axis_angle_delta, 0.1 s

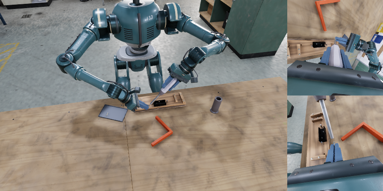R 480 -24 74, 1 73 -68, 100 0 1, 2. L 480 85 203, 1 -60 -80, 0 -80 60, 29. Base. Camera 1138 -128 819, -70 10 -70, 16 99 -2

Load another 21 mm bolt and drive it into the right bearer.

right position: 0.0 0.0 0.0; gripper: 0.0
left position: 0.0 -0.6 -0.7; rotation: -0.85 -0.45 0.25 0.2; gripper: 0.0
base: 0.0 0.0 0.0
